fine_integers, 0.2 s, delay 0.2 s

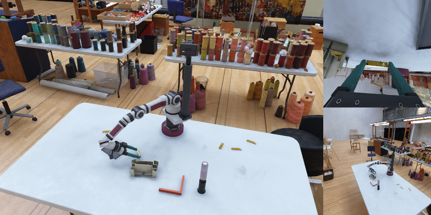R 356 133 33, -80 16 -58, -18 -98 -3, 67. Camera 774 1251 1174, -40 -73 -55, -88 48 0
35556,13286,3327,-26962,2285,13778,6743

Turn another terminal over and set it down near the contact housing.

35595,13598,1613,-27041,2820,13785,5956
